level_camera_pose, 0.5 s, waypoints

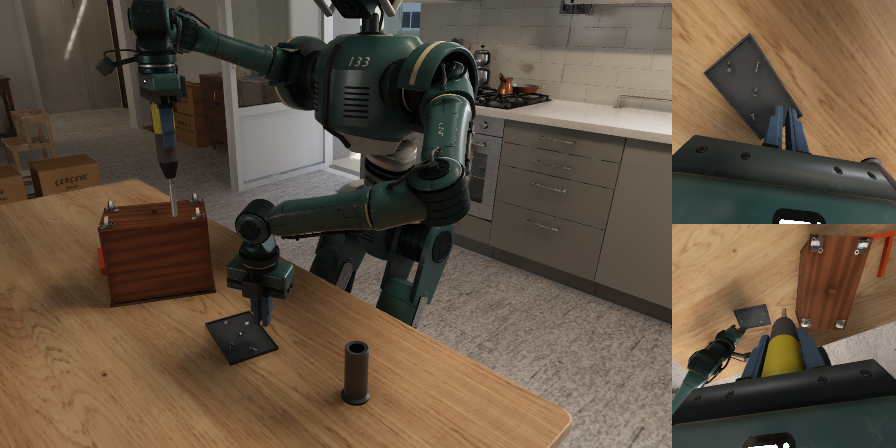R -318 208 927, 0 100 0, -54 0 84, 37. L -136 519 805, -3 99 13, 96 7 -27, 6. Base. Camera 577, 0 38 93, 100 -1 0
R421552482500600500446500584037 L466630451497599513596507473006 B500500500

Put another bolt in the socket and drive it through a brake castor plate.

R421552482500600501447499585001 L456636462500600500592500460008
